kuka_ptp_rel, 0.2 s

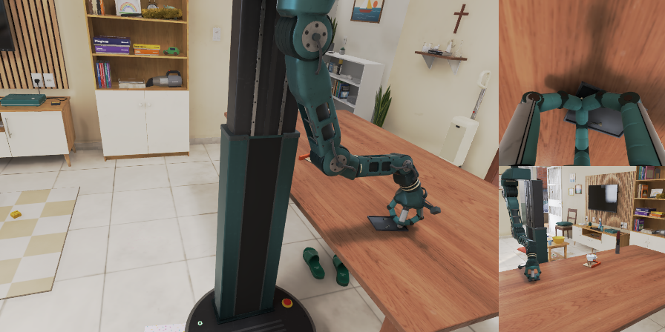R joints -90 18 70 -17 -51 -153, 106 465 2, 0 0 -100, -36 -93 0, 2, tips 0 -9 134, 8 5 134, -8 5 135. Torso joints 715. Base. Camera 772 -365 627, -84 32 -44, 32 94 8

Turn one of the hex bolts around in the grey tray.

PTP_REL {A1 -0.01, A2 -0.06, A3 0.12, A4 0.00, A5 -0.04, A6 -0.01}
GRIP(4.3)
SET_thumb({thumb_x 0.0, thumb_y -2.0, thumb_z 0.0})
SET_index({index_x 1.0, index_y 1.0, index_z 0.5})
SET_middle({middle_x -1.0, middle_y 0.5, middle_z 0.5})
